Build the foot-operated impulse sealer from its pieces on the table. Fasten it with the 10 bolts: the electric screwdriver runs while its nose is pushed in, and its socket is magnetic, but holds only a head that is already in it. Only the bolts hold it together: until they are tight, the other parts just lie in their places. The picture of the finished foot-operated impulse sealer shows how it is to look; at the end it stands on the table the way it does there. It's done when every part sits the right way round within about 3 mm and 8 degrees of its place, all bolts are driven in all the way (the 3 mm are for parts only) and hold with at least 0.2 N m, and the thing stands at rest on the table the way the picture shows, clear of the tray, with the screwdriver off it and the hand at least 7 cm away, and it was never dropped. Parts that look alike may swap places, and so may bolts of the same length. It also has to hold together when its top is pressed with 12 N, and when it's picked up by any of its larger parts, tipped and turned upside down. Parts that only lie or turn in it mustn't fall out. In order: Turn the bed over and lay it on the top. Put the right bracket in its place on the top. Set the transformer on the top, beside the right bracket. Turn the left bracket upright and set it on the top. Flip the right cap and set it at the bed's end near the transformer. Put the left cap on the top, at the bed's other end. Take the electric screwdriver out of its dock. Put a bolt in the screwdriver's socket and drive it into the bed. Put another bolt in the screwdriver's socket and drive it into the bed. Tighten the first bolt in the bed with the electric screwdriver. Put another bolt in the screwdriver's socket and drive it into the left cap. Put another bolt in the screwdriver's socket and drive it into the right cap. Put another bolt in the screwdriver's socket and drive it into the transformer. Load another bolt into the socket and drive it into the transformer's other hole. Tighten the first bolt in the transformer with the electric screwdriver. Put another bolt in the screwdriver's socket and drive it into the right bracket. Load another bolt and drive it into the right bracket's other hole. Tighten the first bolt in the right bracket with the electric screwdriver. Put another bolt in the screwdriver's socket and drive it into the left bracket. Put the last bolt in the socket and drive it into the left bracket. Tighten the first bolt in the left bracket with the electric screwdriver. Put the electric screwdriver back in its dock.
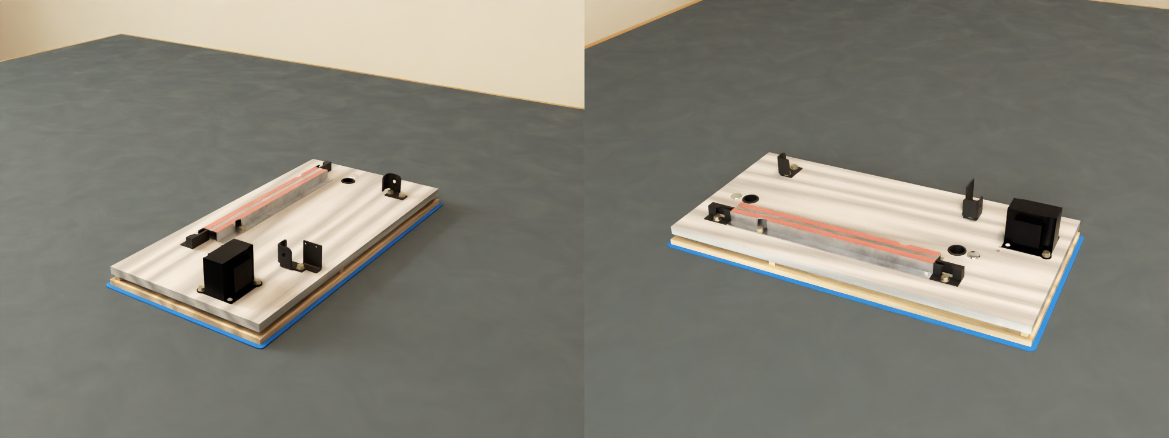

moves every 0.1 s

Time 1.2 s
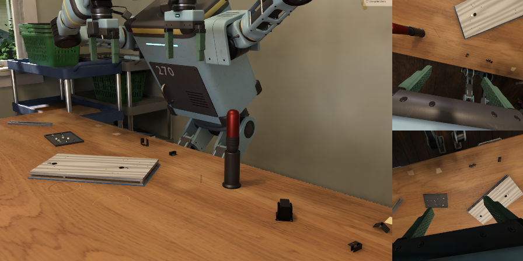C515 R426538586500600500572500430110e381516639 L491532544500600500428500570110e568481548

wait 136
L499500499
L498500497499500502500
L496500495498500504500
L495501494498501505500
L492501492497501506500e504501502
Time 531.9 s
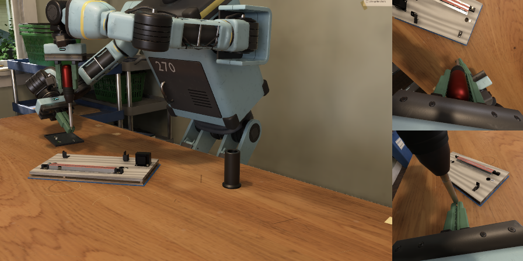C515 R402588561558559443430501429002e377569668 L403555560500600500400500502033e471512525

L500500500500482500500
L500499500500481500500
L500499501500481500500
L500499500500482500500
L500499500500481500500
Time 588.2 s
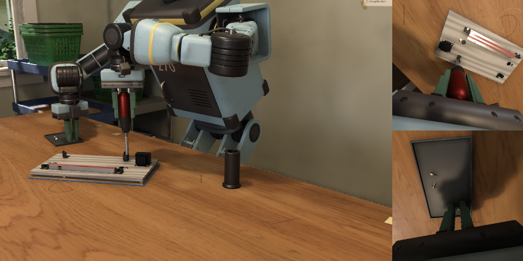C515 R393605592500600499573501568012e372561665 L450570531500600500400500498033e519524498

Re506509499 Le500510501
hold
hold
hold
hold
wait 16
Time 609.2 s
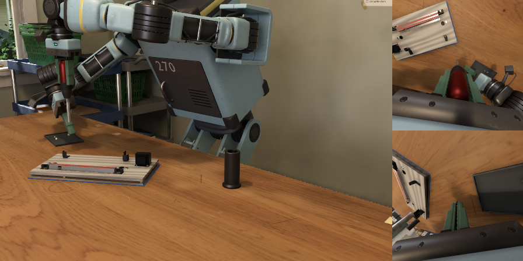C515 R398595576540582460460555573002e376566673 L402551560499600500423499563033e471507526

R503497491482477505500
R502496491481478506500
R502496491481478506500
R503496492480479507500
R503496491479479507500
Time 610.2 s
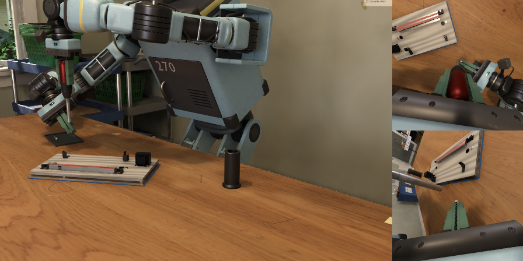C515 R401591566558557442421556475002e380571674 L402551560499600500423499563033e471507526

R502496492477484510500
R502496492476485511500
R502497492476486511500
R502496492476487511500
R503496492476488511500
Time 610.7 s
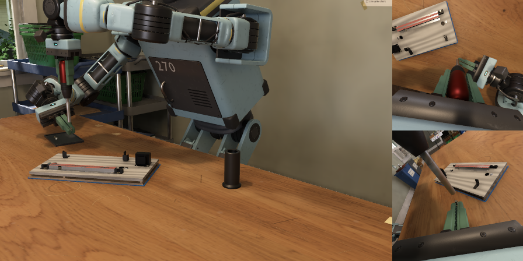C515 R402589562564542436425519437002e384576672 L402551560499600500423499563033e471507526

R502497494480490509500
R502498495485493507500
R501498497491496504500
hold
hold
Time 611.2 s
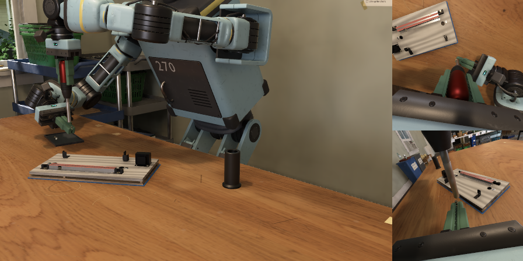C515 R403588560567536435430500428002e387579670 L402551560499600500423499563033e471507526

hold
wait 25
L501501500
L502503501
L503503501
L502502500
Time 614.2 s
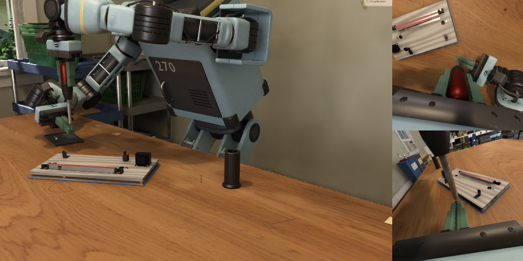C515 R403588560567536435430500428002e387579670 L402553560499600500423499563033e471508525

L502502500
L501502501
L501502501
hold
L501501500
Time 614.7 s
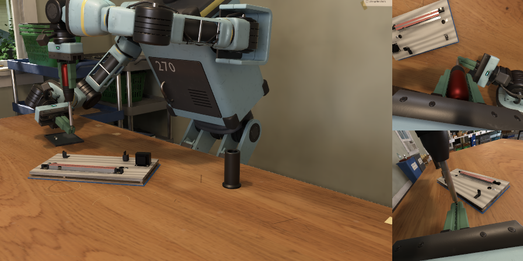C515 R403588560567536435430500428002e387579670 L403554560499600500423499563033e472509525

hold
L500500500
L500500500
hold
L500500500
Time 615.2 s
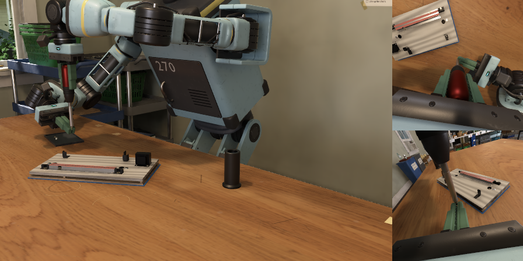C515 R403588560567536435430500428002e387579670 L403555560499600500423499563033e472509524

L500500500
hold
L500500500
L500500500
L500501500
hold
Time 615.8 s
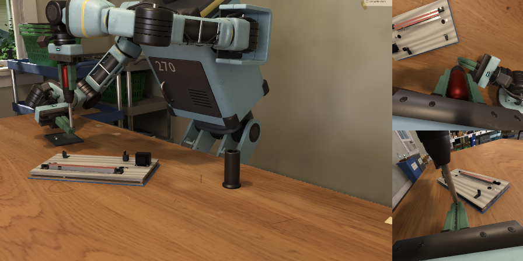C515 R403588560567536435430500428002e387579670 L403555560499600500423499563033e472509524

L500499500
R500499500
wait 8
L500500500
hold
L501500500
hold
hold
L500500501
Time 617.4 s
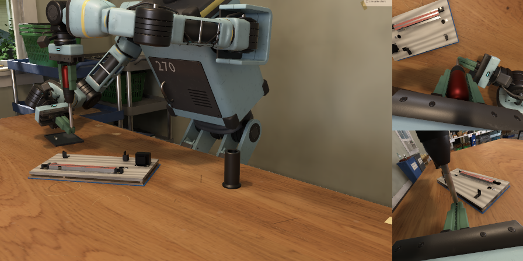C515 R403588560567536435430500428002e387579670 L403555560499600500423499563033e472509524

hold
hold
L499499500
hold
L500500499500498500500
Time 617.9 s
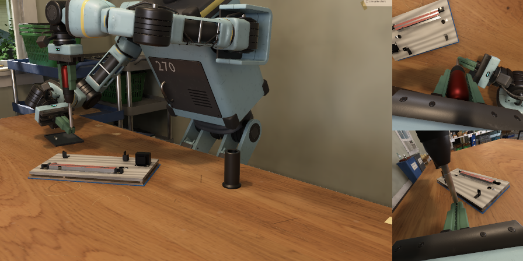C515 R403588560567536435430500428002e387579670 L403555560500600500423500563033e471509525

L501500500500491500500
L501500500500484500500
L501500500500482500500
L500500500500482500500
L500500500500481500500
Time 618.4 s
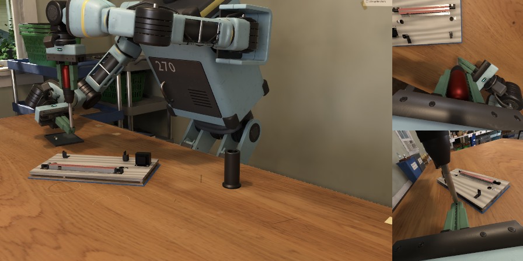C515 R403588560567536435430500428002e387579670 L403555560499600500409499541033e472509524

L500500501500481500500
L500500501500481500500
L500500500500481500500
L500500500500482500500
L500500500500482500500
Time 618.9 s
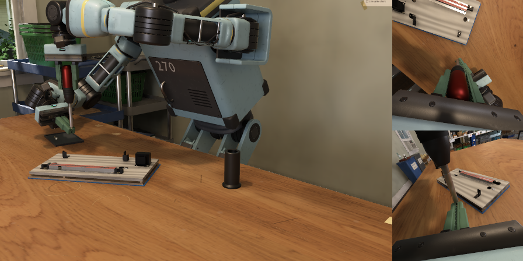C515 R403588560567536435430500428002e387579670 L403555560499600500400499506033e472509524

L500500500500481500500
L500499500500481500500
L500499500500481500500
L500499500500481500500
L500499501500482500500
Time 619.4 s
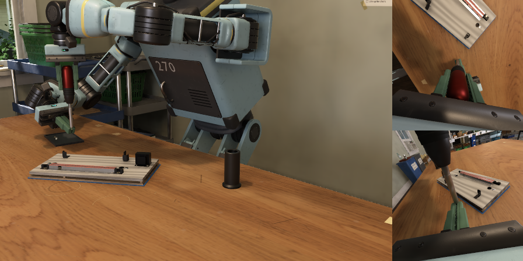C515 R403588560567536435430500428001e387579670 L403556560500600500405500470033e472509524

L500499501500482500500
L500499500500481501500
L500499500500481501500
L500499500500481500500
L500499500500483500500
